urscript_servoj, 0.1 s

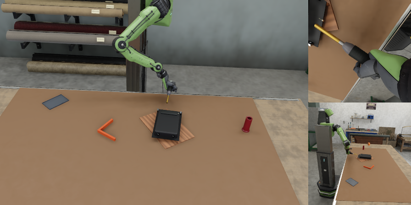R joints -53 38 118 -22 -139, 268 -318 846, 98 2 -21, -21 8 -97, 0, tips 35 63 103, 20 37 68, 5 37 67, -9 34 62. Torso joints 791. Base. Camera 392 -1970 1953, -14 79 -60, 98 21 4
servoj([-0.9310, 0.6708, 2.0631, -0.3919, -2.4203])
rq_move(255)
set_thumb([0.035, 0.063, 0.103])
set_index([0.020, 0.037, 0.068])
set_middle([0.005, 0.037, 0.067])
set_ring([-0.009, 0.034, 0.062])
set_torso([0.791])
set_base([0.000, 0.000, 0.0000])

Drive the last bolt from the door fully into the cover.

servoj([-0.8945, 0.5569, 1.9360, -0.2389, -2.5408])
set_thumb([0.034, 0.065, 0.102])
set_index([0.020, 0.044, 0.058])
set_middle([0.005, 0.047, 0.058])
set_ring([-0.010, 0.041, 0.054])
set_base([0.000, 0.000, 0.0002])
